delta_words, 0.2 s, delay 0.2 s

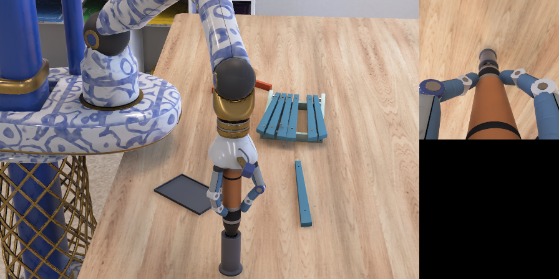R 42 747 1106, -1 100 -7, -97 1 25, 29, tips 0 -23 146, 23 10 147, -15 12 145. Base. Camera 903, 0 48 88, 100 0 0

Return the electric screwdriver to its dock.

R down 7 close 15t500523488i470482482m524485483
